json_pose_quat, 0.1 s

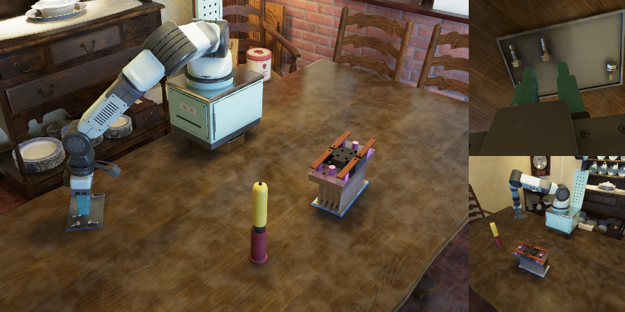R 23 -553 40, -7 -9 -99, -78 62 0, 25. Camera 1024 -1010 877, -57 61 -55, 73 68 0
{"arm": {"position": [0.023, -0.553, 0.040], "rotation": [0.054, 0.434, -0.899, 0.026], "gripper": 0.025}}

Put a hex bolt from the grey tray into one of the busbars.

{"arm": {"position": [0.023, -0.552, 0.032], "gripper": 0.020}}
